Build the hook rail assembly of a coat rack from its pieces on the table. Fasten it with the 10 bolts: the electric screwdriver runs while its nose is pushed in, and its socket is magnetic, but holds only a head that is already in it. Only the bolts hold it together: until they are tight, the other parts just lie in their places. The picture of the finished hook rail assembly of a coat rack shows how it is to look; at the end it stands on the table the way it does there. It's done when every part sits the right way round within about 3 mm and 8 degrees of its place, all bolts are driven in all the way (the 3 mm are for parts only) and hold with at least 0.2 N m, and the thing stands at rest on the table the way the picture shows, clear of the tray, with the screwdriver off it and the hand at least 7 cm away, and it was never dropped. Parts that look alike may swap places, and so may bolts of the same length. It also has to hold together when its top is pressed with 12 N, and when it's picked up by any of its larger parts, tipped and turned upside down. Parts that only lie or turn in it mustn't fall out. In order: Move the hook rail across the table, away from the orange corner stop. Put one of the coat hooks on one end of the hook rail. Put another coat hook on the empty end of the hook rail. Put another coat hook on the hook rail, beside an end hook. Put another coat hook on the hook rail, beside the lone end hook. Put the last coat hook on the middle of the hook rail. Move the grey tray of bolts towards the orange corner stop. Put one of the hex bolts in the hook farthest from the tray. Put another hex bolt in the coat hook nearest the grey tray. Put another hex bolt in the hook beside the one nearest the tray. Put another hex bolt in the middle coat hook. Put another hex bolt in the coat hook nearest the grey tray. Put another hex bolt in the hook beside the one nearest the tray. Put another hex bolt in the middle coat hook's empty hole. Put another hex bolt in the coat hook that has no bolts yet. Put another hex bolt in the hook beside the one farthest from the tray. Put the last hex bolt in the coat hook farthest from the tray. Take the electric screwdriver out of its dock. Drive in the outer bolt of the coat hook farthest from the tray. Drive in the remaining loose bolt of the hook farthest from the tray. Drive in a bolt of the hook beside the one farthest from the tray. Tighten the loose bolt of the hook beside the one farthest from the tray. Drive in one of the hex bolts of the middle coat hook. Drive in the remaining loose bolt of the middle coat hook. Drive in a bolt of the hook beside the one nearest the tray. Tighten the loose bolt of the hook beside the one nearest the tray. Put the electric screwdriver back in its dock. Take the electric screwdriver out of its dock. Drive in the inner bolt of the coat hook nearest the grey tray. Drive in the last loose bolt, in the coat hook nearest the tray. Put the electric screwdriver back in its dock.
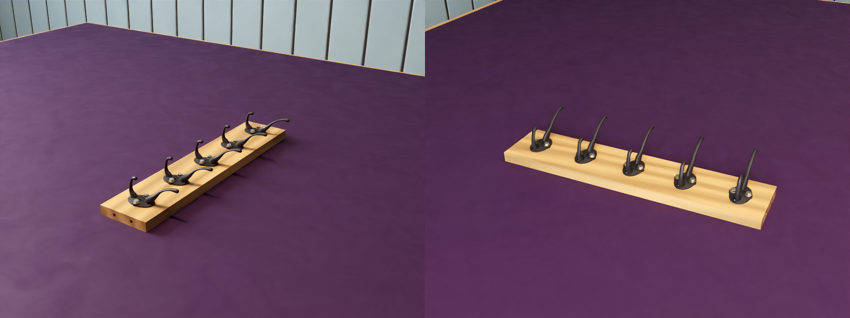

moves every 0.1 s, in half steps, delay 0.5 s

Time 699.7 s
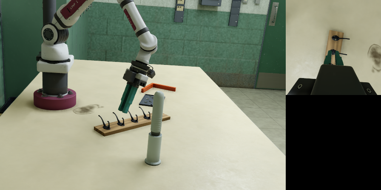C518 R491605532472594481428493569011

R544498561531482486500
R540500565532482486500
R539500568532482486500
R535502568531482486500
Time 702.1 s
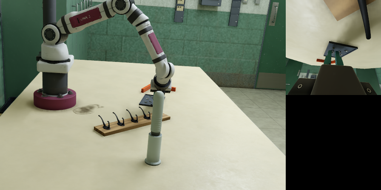C518 R525618599497570571400499496011

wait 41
R500508500
R500514502
R502514502
R502508500
hold
hold
R500500500500500500489
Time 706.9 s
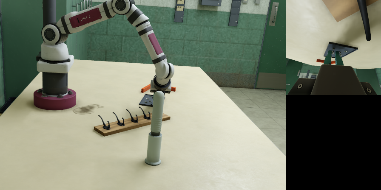C518 R525618599497570571400499496011

hold
hold
hold
hold
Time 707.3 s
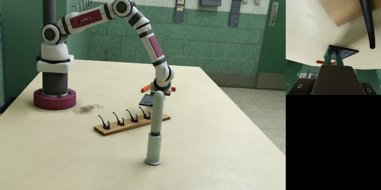C518 R525620599497570571400499496011

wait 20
R500488498498502500500
R501474494496504502500
R504468487489508505500
R507472479479514511500
R507478473471518514500
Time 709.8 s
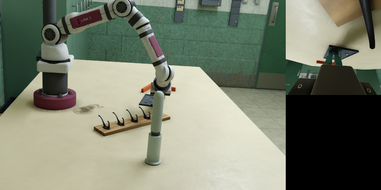C518 R525620599497570571400499496006

R506484471469520514500
R506488471469520512500
R508488471469520514500
R508488469469520514500
